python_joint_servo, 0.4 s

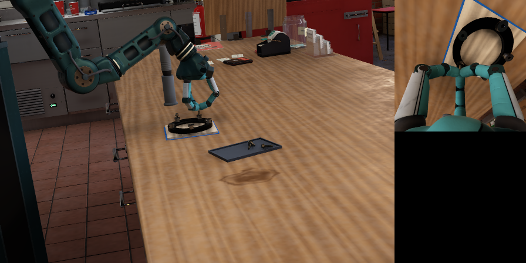R joints -49 14 100 -19 -79 -152, 387 306 804, 0 0 -100, -94 -33 0, 2, tips 0 -10 137, 8 4 136, -8 4 135. Torso joints 647. Base. Camera 995 -1219 1194, -36 89 -27, 93 35 -11
arm.servo_j([-0.862, 0.249, 1.746, -0.329, -1.380, -2.660])
arm.gripper.move(0.002)
arm.move_thumb(0.000, -0.010, 0.137)
arm.move_index(0.008, 0.004, 0.136)
arm.move_middle(-0.008, 0.004, 0.135)
torso.move(0.647)
base.move(0.000, 0.000, 0.000)

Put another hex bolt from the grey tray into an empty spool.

arm.servo_j([-0.860, 0.239, 1.734, -0.325, -1.355, -2.651])
arm.gripper.move(0.000)
arm.move_thumb(0.000, -0.009, 0.136)
arm.move_index(0.006, 0.004, 0.135)
arm.move_middle(-0.008, 0.004, 0.136)
